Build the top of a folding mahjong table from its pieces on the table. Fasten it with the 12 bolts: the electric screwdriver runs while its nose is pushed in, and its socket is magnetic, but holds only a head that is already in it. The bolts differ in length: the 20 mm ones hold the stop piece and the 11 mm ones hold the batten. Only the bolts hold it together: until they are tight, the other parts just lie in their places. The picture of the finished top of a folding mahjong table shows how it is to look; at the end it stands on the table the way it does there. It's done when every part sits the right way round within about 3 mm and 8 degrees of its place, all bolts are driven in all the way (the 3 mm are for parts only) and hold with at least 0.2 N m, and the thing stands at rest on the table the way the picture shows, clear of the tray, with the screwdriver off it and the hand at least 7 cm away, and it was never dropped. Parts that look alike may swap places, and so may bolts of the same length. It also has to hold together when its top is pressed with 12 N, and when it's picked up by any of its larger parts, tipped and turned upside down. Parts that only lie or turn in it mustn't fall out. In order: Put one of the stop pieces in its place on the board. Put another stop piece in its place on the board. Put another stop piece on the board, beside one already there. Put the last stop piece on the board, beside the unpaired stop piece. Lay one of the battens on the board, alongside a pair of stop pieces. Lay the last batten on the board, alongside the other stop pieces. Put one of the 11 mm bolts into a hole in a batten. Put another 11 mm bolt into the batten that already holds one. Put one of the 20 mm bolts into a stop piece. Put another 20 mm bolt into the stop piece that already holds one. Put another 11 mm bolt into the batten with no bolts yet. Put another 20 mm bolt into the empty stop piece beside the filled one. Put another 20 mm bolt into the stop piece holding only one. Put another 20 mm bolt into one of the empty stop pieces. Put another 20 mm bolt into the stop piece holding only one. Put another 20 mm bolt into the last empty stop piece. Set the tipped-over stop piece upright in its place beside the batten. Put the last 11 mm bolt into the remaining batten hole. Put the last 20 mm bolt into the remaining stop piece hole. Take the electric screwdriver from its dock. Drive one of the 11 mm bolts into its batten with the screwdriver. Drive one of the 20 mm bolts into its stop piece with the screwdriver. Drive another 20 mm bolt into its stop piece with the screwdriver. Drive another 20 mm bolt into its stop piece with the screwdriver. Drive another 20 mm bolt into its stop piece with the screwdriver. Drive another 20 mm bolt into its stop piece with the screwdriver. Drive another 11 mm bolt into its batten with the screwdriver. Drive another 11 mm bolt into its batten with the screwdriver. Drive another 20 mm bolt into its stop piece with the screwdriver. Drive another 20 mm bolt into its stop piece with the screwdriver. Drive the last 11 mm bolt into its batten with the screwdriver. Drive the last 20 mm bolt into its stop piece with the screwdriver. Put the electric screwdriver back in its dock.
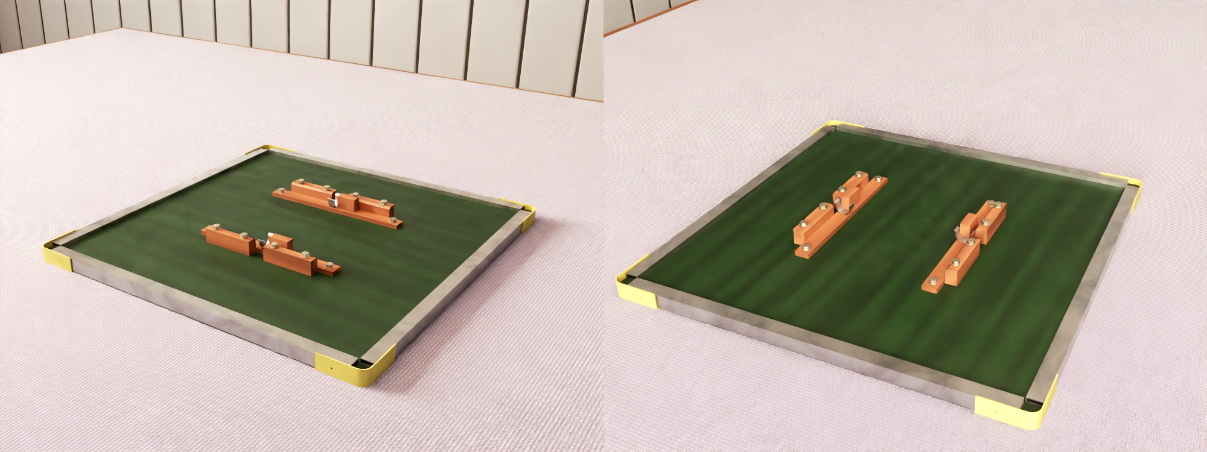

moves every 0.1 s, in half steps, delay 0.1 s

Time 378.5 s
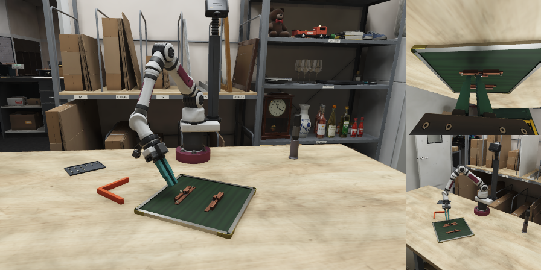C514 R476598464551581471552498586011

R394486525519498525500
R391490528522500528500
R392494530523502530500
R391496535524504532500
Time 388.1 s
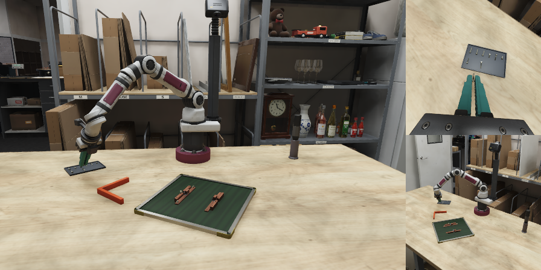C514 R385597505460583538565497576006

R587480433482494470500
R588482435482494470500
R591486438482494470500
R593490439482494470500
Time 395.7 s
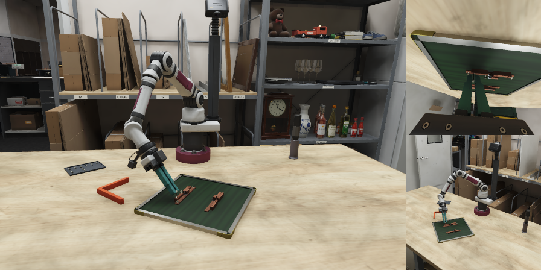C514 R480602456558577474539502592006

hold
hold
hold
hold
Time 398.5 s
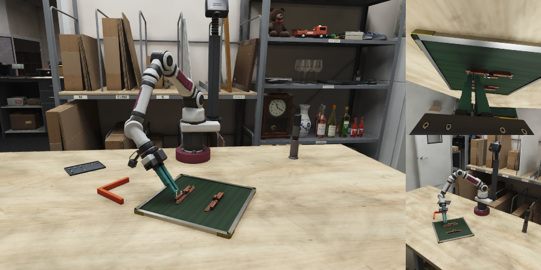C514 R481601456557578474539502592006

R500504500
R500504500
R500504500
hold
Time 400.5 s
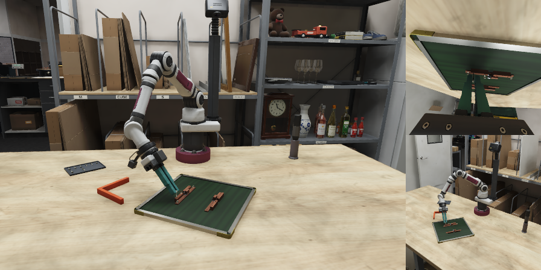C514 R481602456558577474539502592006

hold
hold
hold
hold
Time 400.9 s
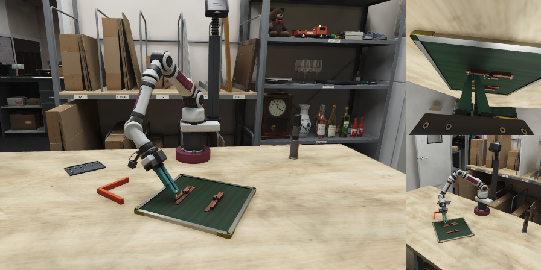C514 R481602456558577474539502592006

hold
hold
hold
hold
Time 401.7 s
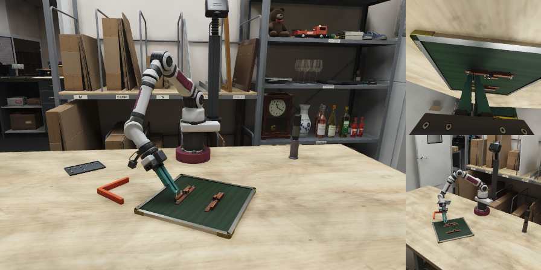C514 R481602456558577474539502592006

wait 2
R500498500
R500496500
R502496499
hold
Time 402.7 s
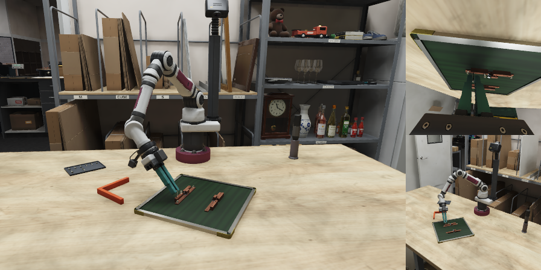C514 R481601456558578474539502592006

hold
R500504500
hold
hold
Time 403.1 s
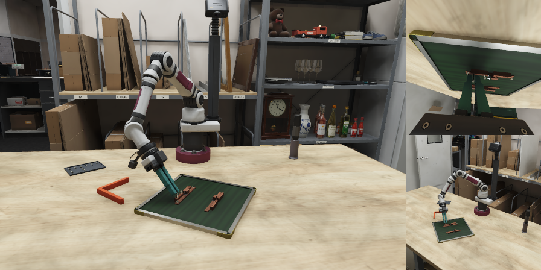C514 R481602456558578474539502592006

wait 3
R500502500
R500504500
R500506500
R500508500
R500508500
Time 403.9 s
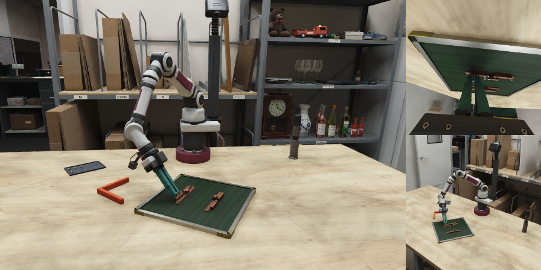C514 R481603456558578474539502592006

R500508500
R500506500
hold
hold
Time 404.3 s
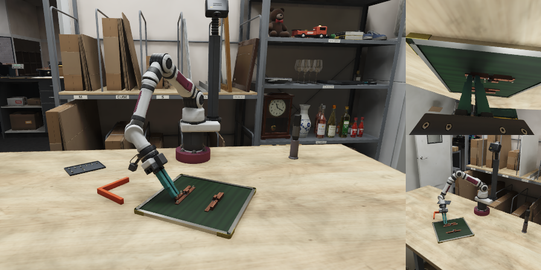C514 R481605456558577474539502592006

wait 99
R500500500500498500514
R500500500500498500505
R500500500500500500500
hold
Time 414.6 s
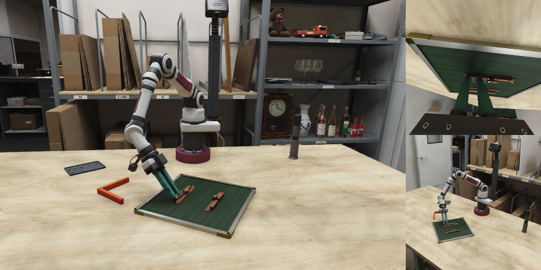C514 R481605456558578474538502592020

hold
hold
R498498501
R494484502503500503500
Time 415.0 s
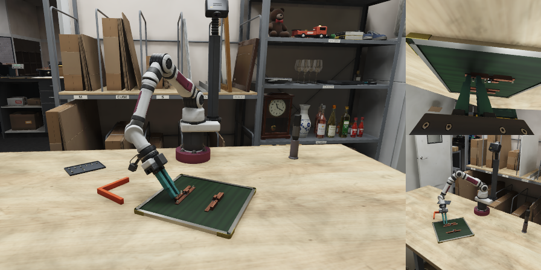C514 R481605456558578474538502592011

R489468506504502507500
R469466515511506513500
R444472527517510520500
R422478539523510524500
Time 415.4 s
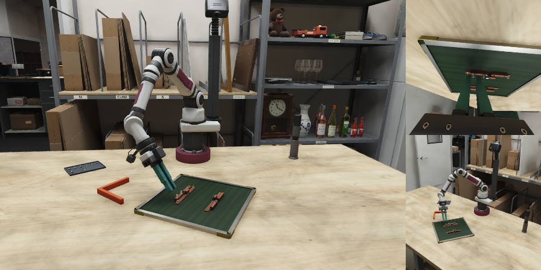C514 R476599458552583477541500591011

R412482547523510526500
R405486551524512528500
R407490555524512528500
R408492559527512529500
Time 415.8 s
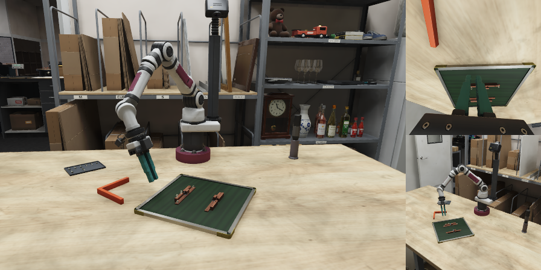C514 R458595468534593487549494587011

R409494560527512529500
R411496562527510529500
R412498564527510529500
R413498567527512529500
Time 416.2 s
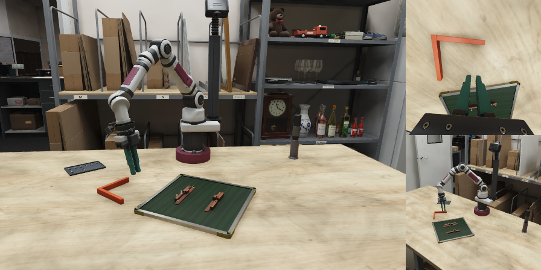C514 R441594480516599502557489581011

R414498569525512530500
R416500571525512532500
R416504571527512531500
R419504572527512531500
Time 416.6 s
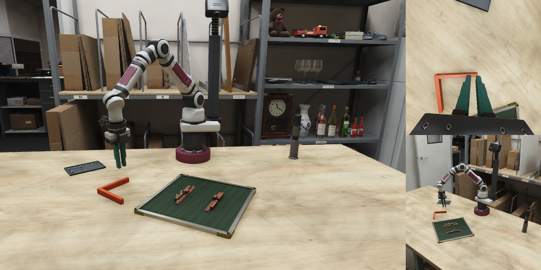C514 R423594494497598518566488574011

R419504574527512529500
R422504575527512529500
R424506576527512529500
R427510577525510532500
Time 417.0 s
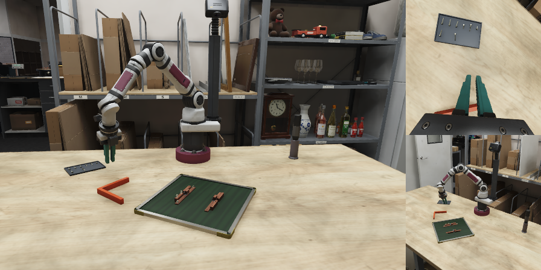C514 R408595509482592536575489566011

R428510579525510532500
R433512576525510530500
R438514574524510528500
R448516566521510525500
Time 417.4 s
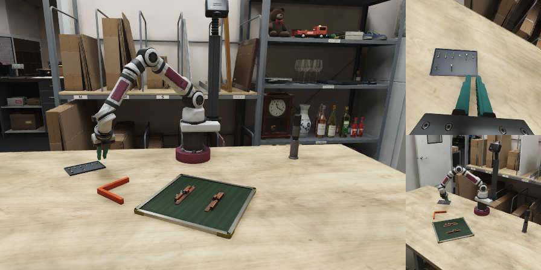C514 R394597525468579552581494558011

R457520555518508521500
R471522539515506518500
R481522525513506514500
R490516514
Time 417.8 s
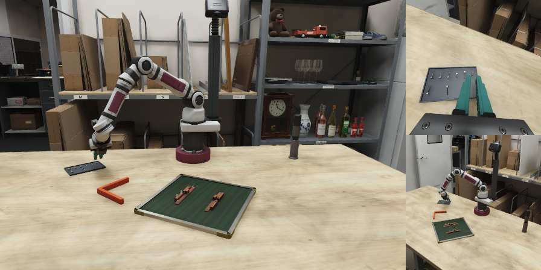C514 R386601535462568563585499553011

R497508505504500505500
hold
hold
hold
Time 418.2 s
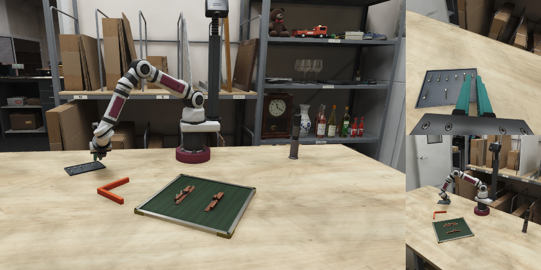C514 R385603536460565565585500552011

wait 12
R497500503
R491504510
R487510517499500498500
R486514520
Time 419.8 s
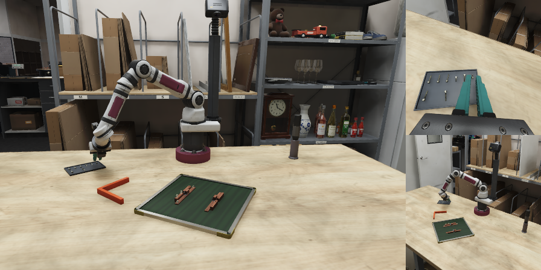C514 R384603537460565565585500552011

R487514517
R491514510
R495512504
hold
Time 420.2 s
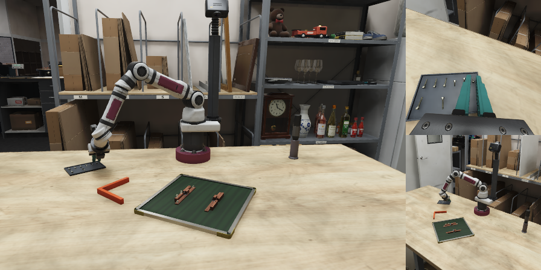C514 R382606540461565565585499552011

R500502500
R497500499
R495502497
R497504497
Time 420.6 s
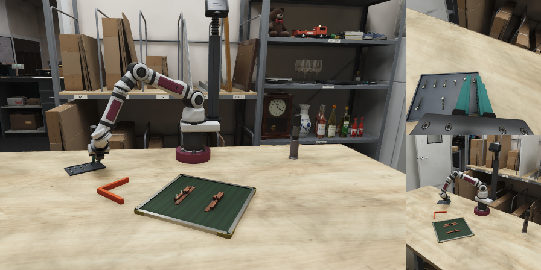C514 R381607540461565565585499552011

R499506498
R500506500
R500506500500500500489
R500504500
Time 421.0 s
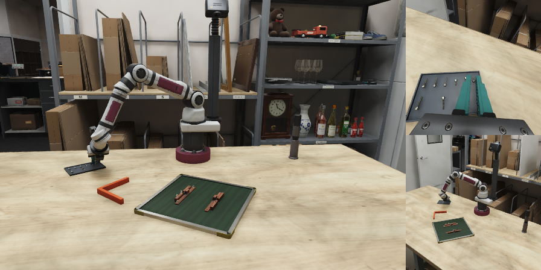C514 R381608540461565565585499552011

hold
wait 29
R500500500
R501486497496502499500
R506470494493504498500
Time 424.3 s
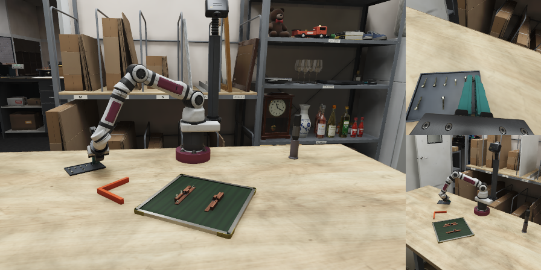C514 R381608540461565565585499552006

R520460478487504492500
R537460458482502485500
R554464440477500480500
R567470431476498479500
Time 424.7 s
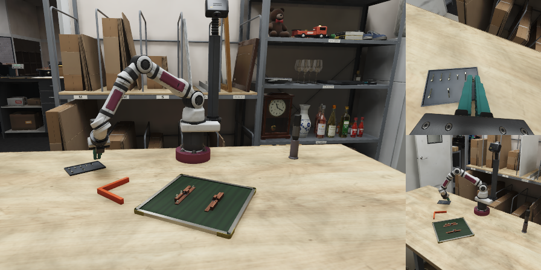C514 R386600534466574558586499551006

R575476428475496477500
R579480429475494475500
R582484430472494474500
R583486432472494474500
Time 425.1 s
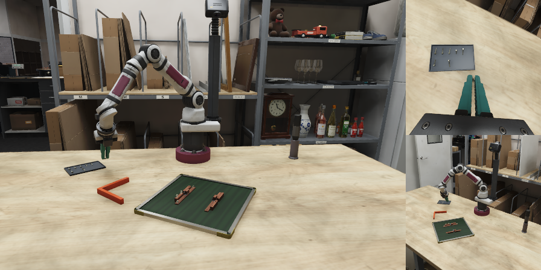C514 R402595519477587543584496555006

R585488433474494473500
R586490437474494473500
R588492441474494473500
R591494444474494473500
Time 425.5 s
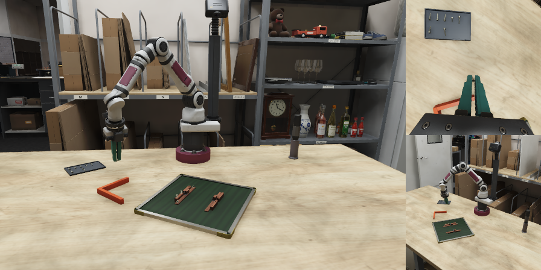C514 R419593506491596525580493559006

R593496445474492473500
R594498447474494473500
R595498449474494473500
R598498452474494473500
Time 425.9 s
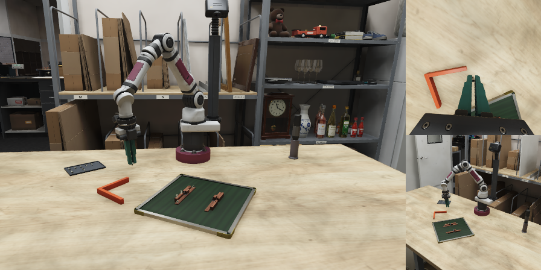C514 R437592495507600508576490565006

R598500454477494474500
R599500456477494476500
R600502458480494477500
R600504460480494479500
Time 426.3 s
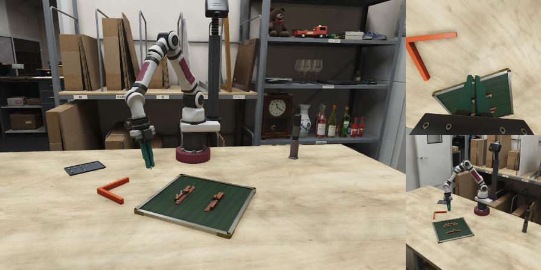C514 R457592486522597492571489569006

R601506462481492481500
R604506463483492482500
R603508467484492484500
R604510471485490486500
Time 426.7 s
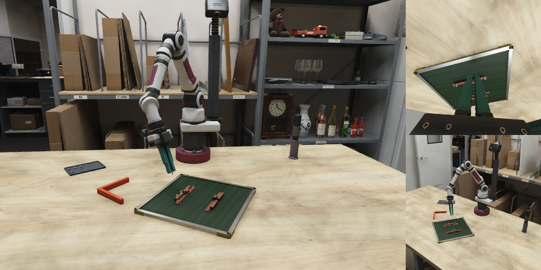C514 R477593478533593483566490574006

R605512473485488488500
R606514475488488489500
R602516478489488491500
R595518483489488493500
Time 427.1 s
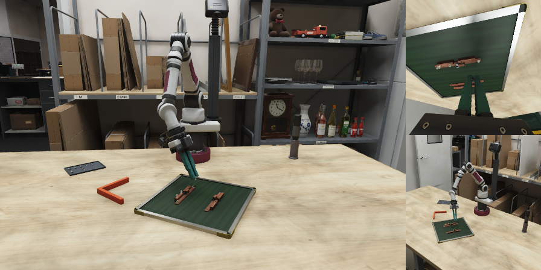C514 R498596472541589478560492580006

R582520487492490496500
R569522492495492497500
R549524494
R533524497
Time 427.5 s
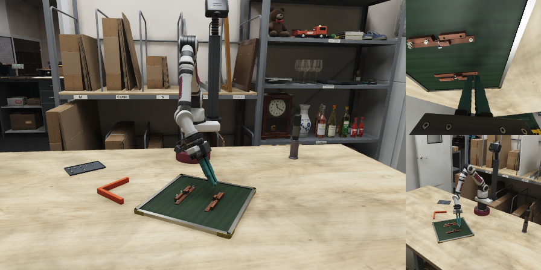C514 R514600470544587477554495584006

R516518499
hold
hold
hold
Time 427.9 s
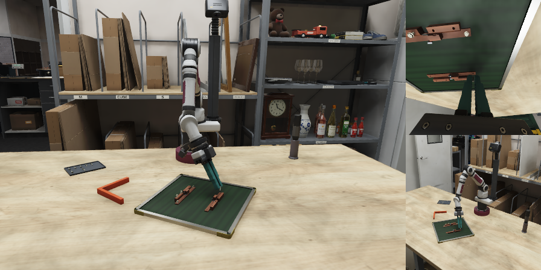C514 R517603470544586476554495584006

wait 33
R502504499
R504508499
R502510499
R500508500
R500508500
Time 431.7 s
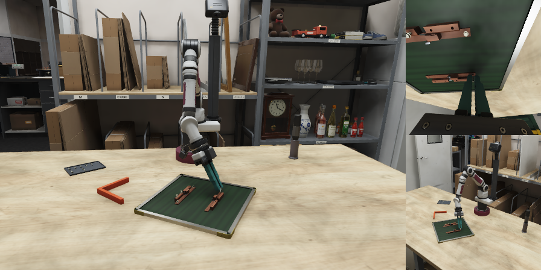C514 R518604469544586476554495584006

R500506500
R500506500
hold
R500504500
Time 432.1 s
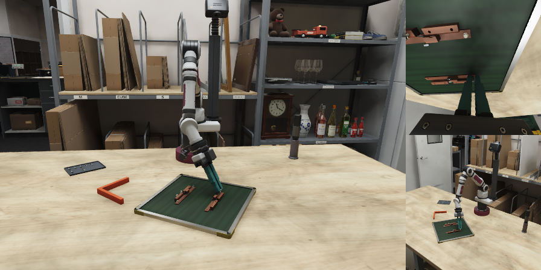C514 R518606469544586476554495584006

R500504500
hold
hold
hold
